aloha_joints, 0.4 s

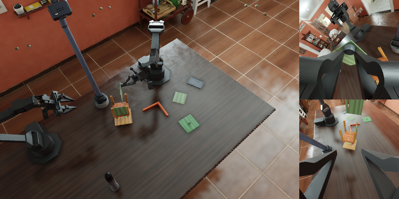R joints 74 -44 121 2 52 -3, 135 -195 322, 20 75 -63, 97 -25 1, 50. L joints 44 -17 112 -108 -56 49, 223 93 339, -16 -94 -31, -63 34 -70, 20. Camera 941 -272 1317, -46 34 -82, 63 77 -3
[0.761, -0.291, 1.960, -1.889, -0.975, 0.847, 0.30, 1.287, -0.768, 2.120, 0.029, 0.901, -0.045, 0.76]

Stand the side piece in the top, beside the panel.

[0.744, -0.324, 2.007, -1.935, -1.041, 0.933, 0.23, 1.287, -0.768, 2.119, 0.029, 0.901, -0.045, 0.77]
